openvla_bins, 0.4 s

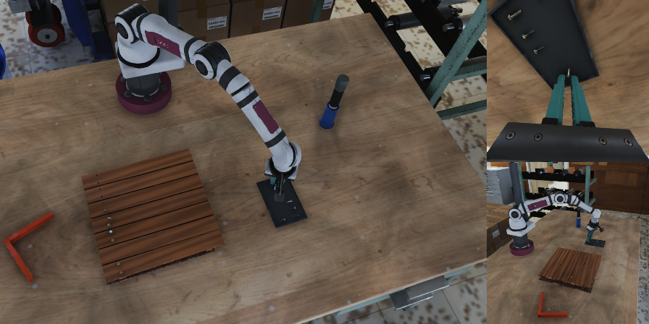R 95 56 1376, -3 30 95, -98 -21 4, 10. Camera 1210, 8 -52 -85

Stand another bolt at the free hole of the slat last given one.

118 120 123 110 106 146 48
